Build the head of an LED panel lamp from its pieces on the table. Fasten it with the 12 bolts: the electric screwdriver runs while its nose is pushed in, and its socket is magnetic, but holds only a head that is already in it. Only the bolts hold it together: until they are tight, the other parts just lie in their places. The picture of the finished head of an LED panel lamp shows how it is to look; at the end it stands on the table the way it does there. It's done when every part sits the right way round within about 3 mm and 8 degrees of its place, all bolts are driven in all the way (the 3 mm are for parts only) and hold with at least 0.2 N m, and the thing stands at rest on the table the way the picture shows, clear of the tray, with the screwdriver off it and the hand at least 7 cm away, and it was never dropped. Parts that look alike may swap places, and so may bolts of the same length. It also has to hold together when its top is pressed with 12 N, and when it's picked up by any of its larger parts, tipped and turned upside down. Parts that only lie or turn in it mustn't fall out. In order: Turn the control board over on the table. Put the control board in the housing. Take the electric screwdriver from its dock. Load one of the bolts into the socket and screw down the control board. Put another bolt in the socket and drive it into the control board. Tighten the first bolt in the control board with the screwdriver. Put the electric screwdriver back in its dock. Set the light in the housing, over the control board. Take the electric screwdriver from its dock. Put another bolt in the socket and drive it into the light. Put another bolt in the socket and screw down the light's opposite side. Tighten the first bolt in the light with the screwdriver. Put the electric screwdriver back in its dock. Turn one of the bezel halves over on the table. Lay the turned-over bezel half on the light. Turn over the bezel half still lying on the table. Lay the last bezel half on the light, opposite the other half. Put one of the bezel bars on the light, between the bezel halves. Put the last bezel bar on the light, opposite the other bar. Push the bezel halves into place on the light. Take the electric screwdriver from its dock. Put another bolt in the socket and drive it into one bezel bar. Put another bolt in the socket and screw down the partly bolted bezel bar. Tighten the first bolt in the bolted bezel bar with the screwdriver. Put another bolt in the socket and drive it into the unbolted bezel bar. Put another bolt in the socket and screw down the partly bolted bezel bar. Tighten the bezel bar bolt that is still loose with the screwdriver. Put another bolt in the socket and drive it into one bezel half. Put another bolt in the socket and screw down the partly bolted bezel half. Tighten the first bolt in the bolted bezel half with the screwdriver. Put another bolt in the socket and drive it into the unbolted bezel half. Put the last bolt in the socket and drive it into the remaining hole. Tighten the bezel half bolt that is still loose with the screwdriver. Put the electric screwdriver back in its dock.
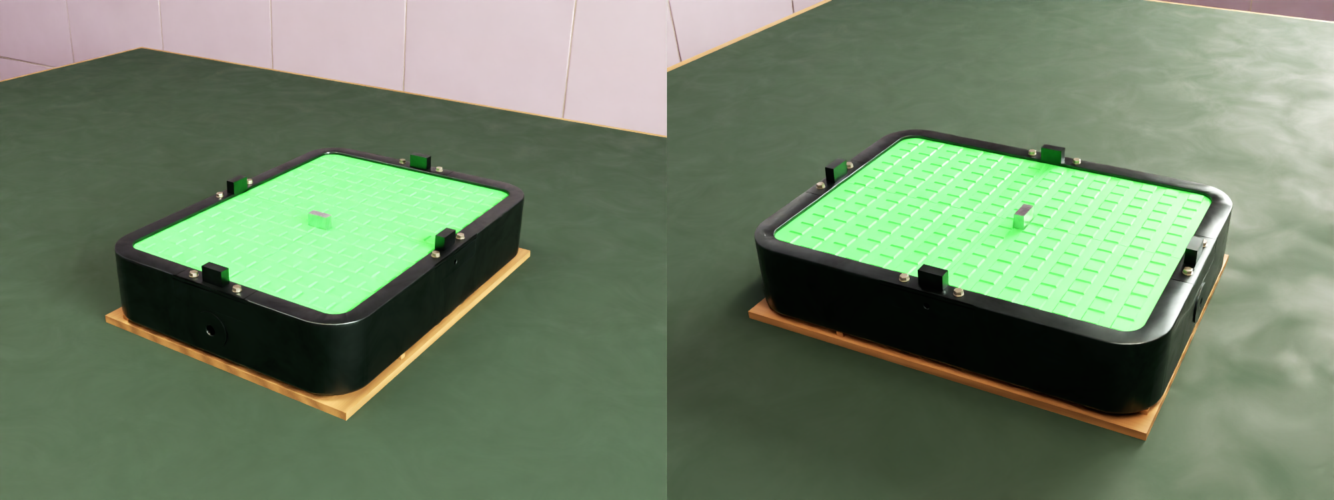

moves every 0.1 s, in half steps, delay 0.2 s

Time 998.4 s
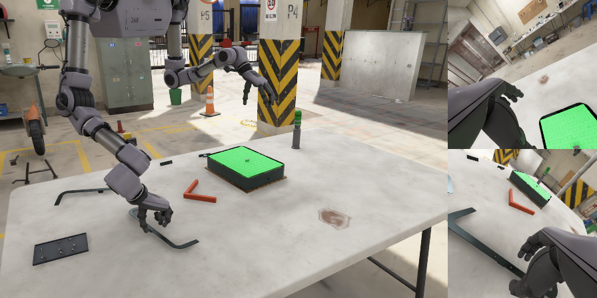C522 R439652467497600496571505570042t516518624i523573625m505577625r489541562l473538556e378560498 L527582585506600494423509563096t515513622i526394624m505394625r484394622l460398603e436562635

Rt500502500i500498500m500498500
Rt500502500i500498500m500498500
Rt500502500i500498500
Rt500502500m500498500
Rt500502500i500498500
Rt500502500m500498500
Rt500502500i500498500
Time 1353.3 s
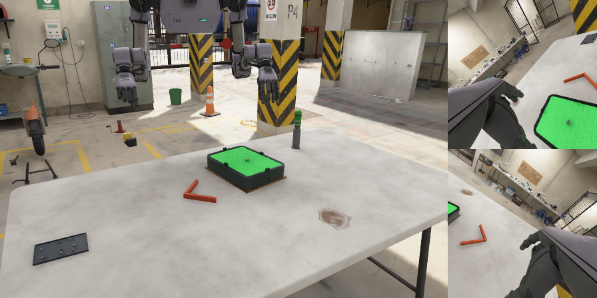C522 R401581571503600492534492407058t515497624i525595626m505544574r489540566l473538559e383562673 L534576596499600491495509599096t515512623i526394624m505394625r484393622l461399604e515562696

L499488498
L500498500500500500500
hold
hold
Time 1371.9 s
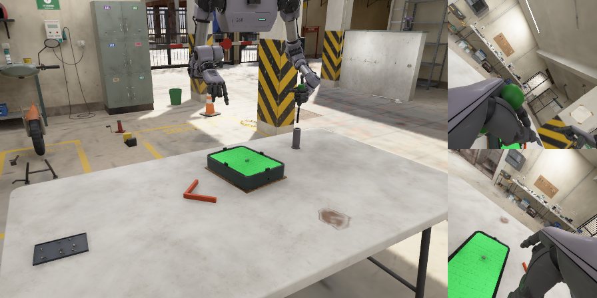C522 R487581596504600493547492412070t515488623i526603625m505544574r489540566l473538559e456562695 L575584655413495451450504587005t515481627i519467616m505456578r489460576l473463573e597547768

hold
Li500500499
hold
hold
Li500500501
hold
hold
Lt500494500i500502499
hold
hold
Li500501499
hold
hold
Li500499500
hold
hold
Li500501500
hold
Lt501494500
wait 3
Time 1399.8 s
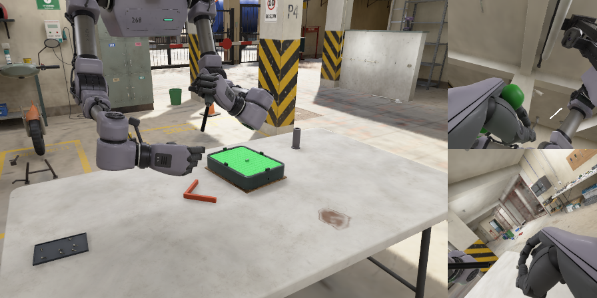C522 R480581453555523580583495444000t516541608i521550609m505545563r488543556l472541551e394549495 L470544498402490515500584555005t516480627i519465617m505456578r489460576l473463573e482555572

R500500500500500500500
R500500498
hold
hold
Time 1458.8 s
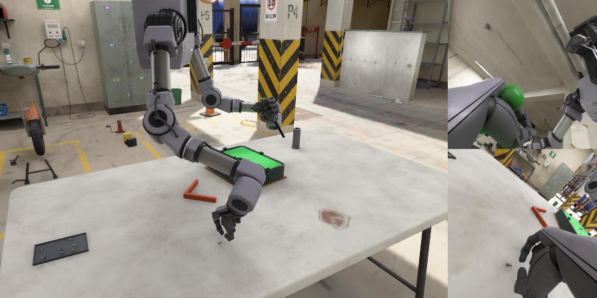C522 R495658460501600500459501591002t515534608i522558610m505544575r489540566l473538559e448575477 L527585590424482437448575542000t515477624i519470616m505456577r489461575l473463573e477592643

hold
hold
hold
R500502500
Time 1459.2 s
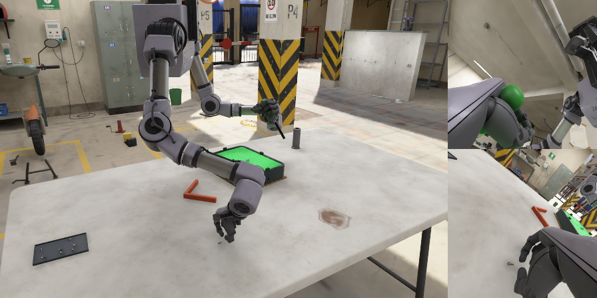C522 R496658460500600500459500591002t515534608i522558610m505544575r489540566l473538559e447577475 L527585590424482438449575542000t515477624i519470616m505456577r489461575l473463573e476596643

hold
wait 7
R496502499
R490506498
R484510496500502500500
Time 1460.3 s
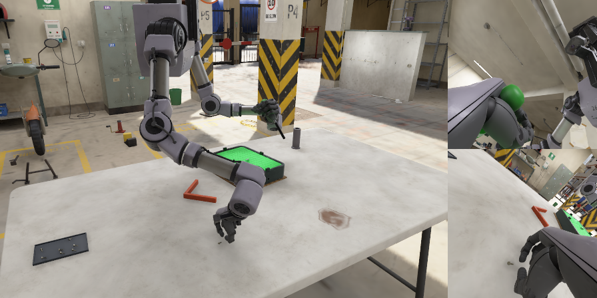C522 R496658460500600501459500591002t515534608i522558610m505544575r489540566l473538559e447577475 L528585590424482438449575542000t515477624i519470616m505456577r489461575l473463573e476596643

R484512496
R488512497
R494514499
R498512500
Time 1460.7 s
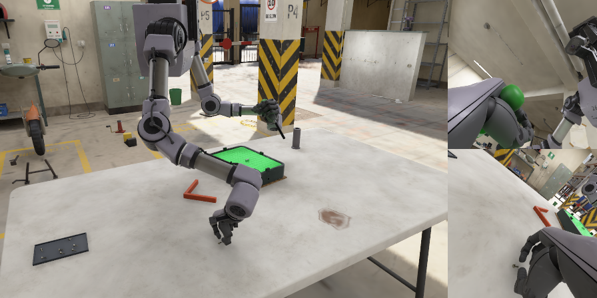C522 R492660459500600501460500592002t515534608i522558610m505544575r489540566l473538559e445577475 L527585590424482438449575542000t515477624i519470616m505456577r489461575l473463573e476596643

R500506500
hold
hold
hold
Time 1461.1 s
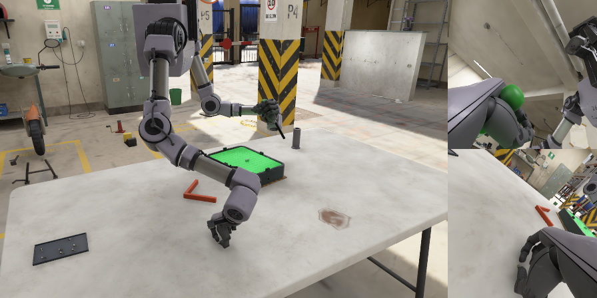C522 R492662459500600501460500592002t515534608i522558610m505544575r489540566l473538559e446577476 L528585590424482438449575542000t515477624i519470616m505456577r489461575l473463573e476596643

hold
hold
hold
hold
R500502500
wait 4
R502502500
hold
hold
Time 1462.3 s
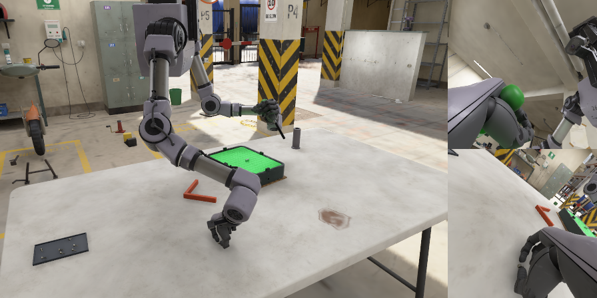C522 R492662459500600501460500592002t515534608i522558610m505544575r489540566l473538559e446578476 L528585590424482438449575542000t515477624i519470616m505456577r489461575l473463573e476596643

Rt500501500
hold
hold
Ri500501500
hold
Li499517485
Rt500499500
hold
Rt500499501
R500500500
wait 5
R501502502
hold
Rt500501500i500498500
Rt500505500i500495500
hold
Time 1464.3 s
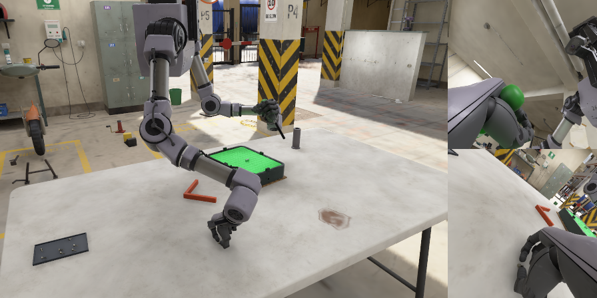C522 R492662459500600500460500592001t516535608i522558610m505544575r489540566l473538559e446578477 L528585590424482438449575542000t515477624i519470616m505456577r489461575l473463573e476596643

Ri500495500
R500500500t500503500i500495500
hold
Rt500499500i500499500
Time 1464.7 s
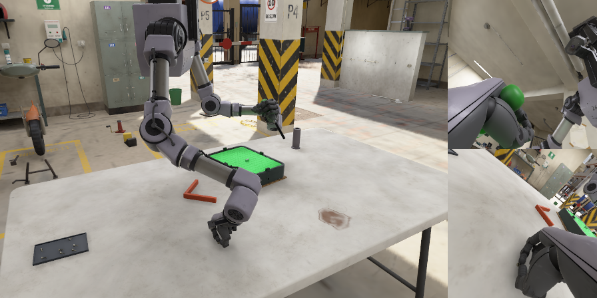C522 R492662459500600501460500592000t516540608i521552610m505544575r489540566l473538559e446578477 L528585590424482438449575542000t515477624i519470616m505456577r489461575l473463573e476596643

Rt501502499i500497498m500500498r500500499l500500499
Rt501504498i500496497m500500497r500500497l500500497
Rt501504498m500500497
Rt501505498i500495497m500500497r500500497l500500498
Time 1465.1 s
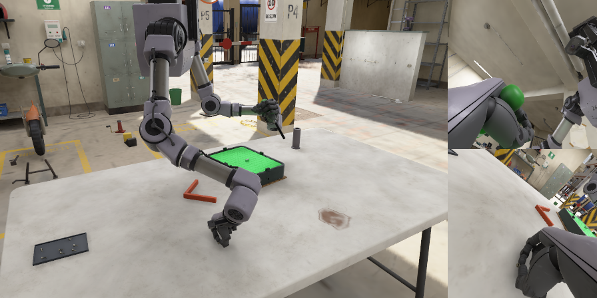C522 R492662459500600501460500592000t516540608i521551610m505544573r489540565l473538558e446578477 L528585590424482438449575542000t515477624i519470616m505456577r489461575l473463573e476596643

Rt501503499i500496498m500500497r500500497l500500498
Rm500500497l500500498
Rm500500497r500501497l500501498
Rm500500497
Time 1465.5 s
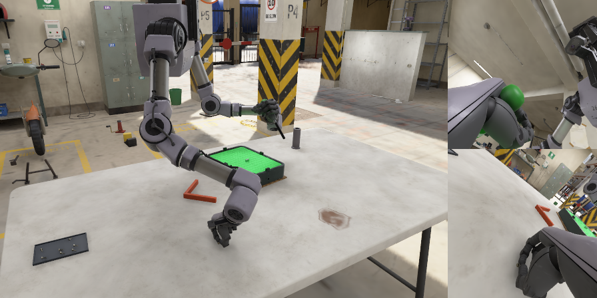C522 R492662459500600501460500592000t515540608i521551610m505544569r489540561l473538555e446578477 L528585590424482438449575542000t515477624i519470616m505456577r489461575l473463573e476596643

Rl500501499
Rr500501499
Ri500496497
hold
hold
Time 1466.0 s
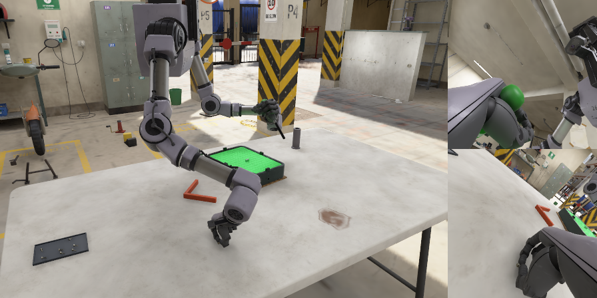C522 R492662459500600501460500592000t515540608i521551610m505544566r488542558l473539553e446578477 L528585590424482438449575542000t515477624i519470616m505456577r489461575l473463573e476596643

hold
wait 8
R500498500
R500496500
R500492500
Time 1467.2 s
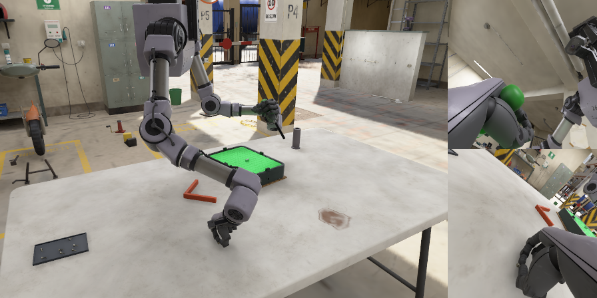C522 R492662459500600501460500592000t515540608i521551609m505544566r488542558l473539553e446578476 L528585590424482438449575542000t515477624i519470616m505456577r489461575l473463573e476596643

R502486500
R500480500
R498478500
R500480500
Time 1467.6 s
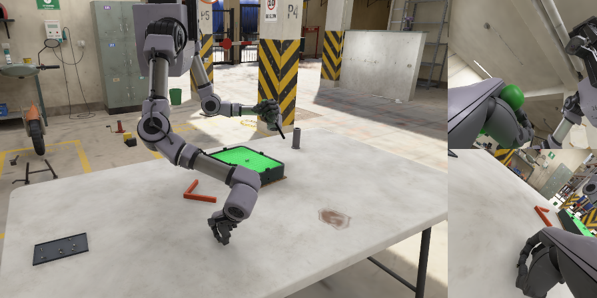C522 R492659459500600500460500592000t516541608i521551609m505544566r488542558l473539553e444576475 L528585590424482438449575542000t515477624i519470616m505456577r489461575l473463573e476596643

R502484500
Li499517485
hold
hold
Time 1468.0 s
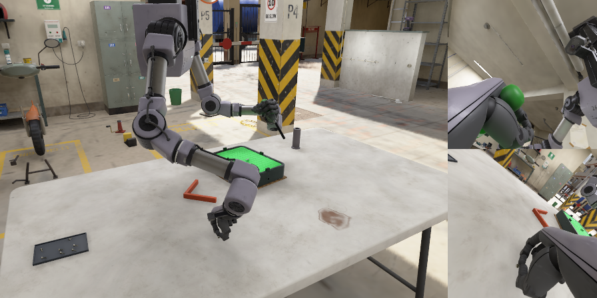C522 R492656459500600500460500592000t516541608i521551609m505544566r488542558l473539553e442574473 L528585590424482438449575542000t515477624i519470616m505456577r489461575l473463573e476596643

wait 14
R502498500
R503492503500502500500
R506484508501504502500
R514478518502508507500 L500500498
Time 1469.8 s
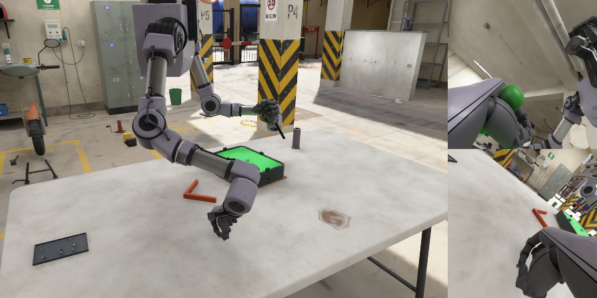C522 R492656460500600501460500592000t516541608i521551609m505544566r488542558l473539553e442574472 L528585590424482438449575542000t515477624i519470616m505456577r489461575l473463573e476596643

R523476530505514512500 L501500496500500498500
R533476543508522516500 L503500497
R537478552510528519500 L503500497501500496500
R540478557509530521500 L501500494
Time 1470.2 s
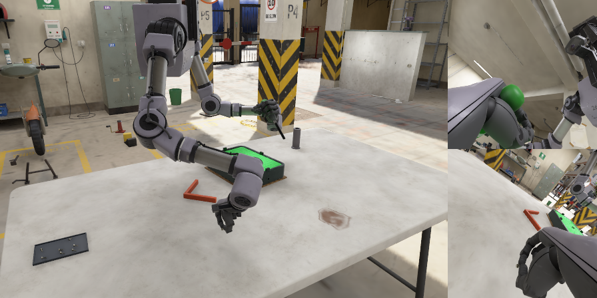C522 R497651466492600505470493595000t516541608i521551609m505544566r488542558l473539553e445574473 L528586590424483438449575542000t515477624i519470616m505456577r489461575l473463573e477596642

R541480561509530521500 L501500494
R541482561510528519500 L503500495
R543480562512530519500 L503500495501500496500
R544480558512530519500 L503500495
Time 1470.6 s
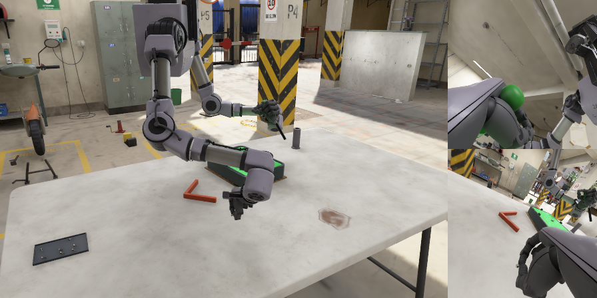C522 R505646479480597514493484598000t516541608i521551609m505544566r488542558l473539553e450578477 L528586588424483438449575542000t515477624i519470616m505456577r489461575l473463573e477595642

R544482556514528520500 L503500495
R545482560514528520500 L503502495501500496500
R545482562514530520500 L503502495
R545482560514528520500
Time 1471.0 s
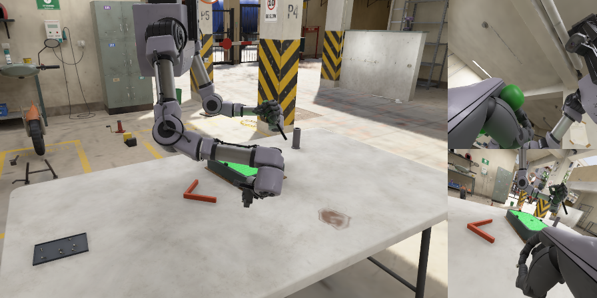C522 R514642492470591529517476595000t516541608i521551609m505544566r488542558l473539553e457581481 L529587587423485438451576542000t515477624i519470616m505456577r489461575l473463573e479595641

R545482558514528520500 L501502496500502498500
R547484561514528520500 L501502494
R547486561516528520500 L501500494501500496500
R547488561516528520500 L501500494
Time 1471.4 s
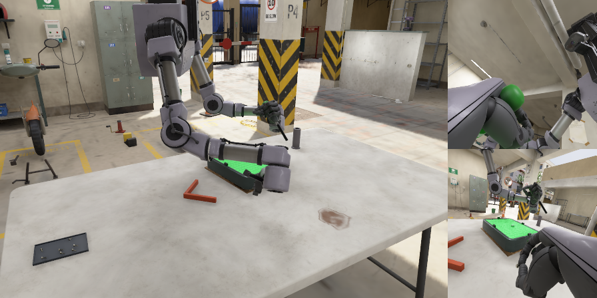C522 R524638505464582544540471587000t516541608i521551609m505544566r488542558l473539553e461583486 L529587586423485438452577542000t515477624i519470616m505456577r489461575l473463573e480594640

R549488559516528520500 L503500495501500496500
R552488558516526520500 L503500495
R554488558516526520500 L503500495
R555488561517526523500 L501502494501500496500
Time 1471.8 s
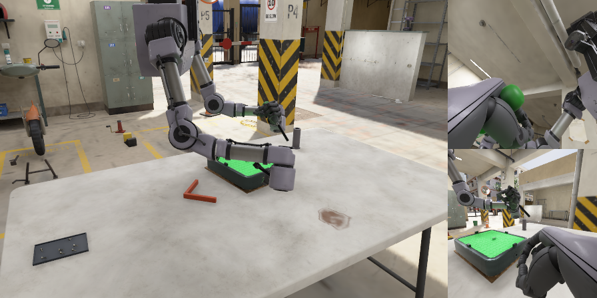C522 R534634518463570561561469573000t516541608i521551609m505544566r488542558l473539553e466586493 L529587585422487438453577542000t515477624i519470616m505456577r489461575l473463573e481594639

R553490562517526523500 L501502494e503504495
R553490562517526523500 L504502493
R552490564517524523500 L504502493500500498500
R554488565517524523500 L503500495501500496500
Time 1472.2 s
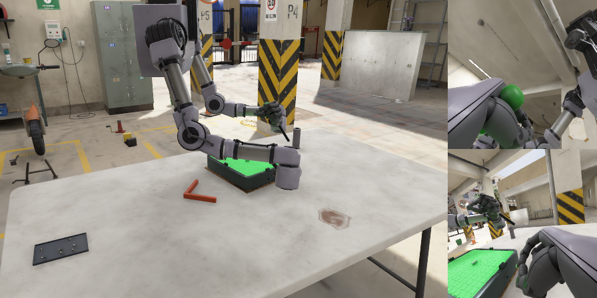C522 R546632532465555576578473556000t516541608i521551609m505544566r488542558l473539553e471589500 L530588584422487438454578543000t515477624i519470616m505456577r489461575l473463573e482594638

R556490565517524523500 L503500495
R554494565517524523500 L501502494501500496500
R552496564517522523500 L501502494
R548494557515520522500 L503500497
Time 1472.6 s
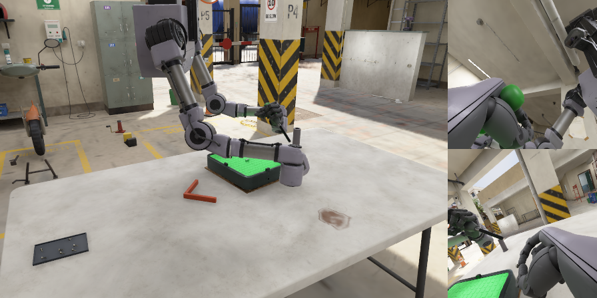C522 R558629546470538587590482539000t516541608i521551609m505544566r488542558l473539553e476590509 L530589582422489438455578543000t515477624i519470616m505456577r489461575l473463573e483594637

R542492547512518517500 L503500497501500496500
R529496534509512513500 Li499518485
R518500521506508510500
R510500511 L500500498t503484497i499517485
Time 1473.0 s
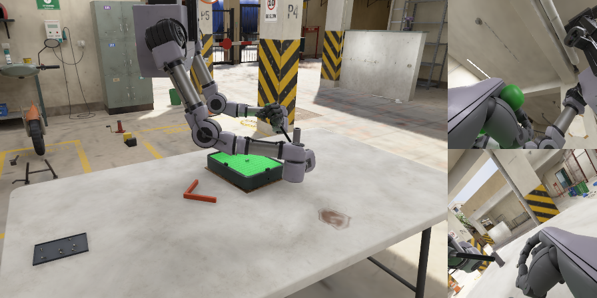C522 R567627557477526594596491526000t516541608i521551609m505544566r488542558l473539553e480591517 L531589582422490438456579543000t515477624i519470616m505456577r489461575l473463573e484593636

Lr500499491
hold
L500498500
hold
hold
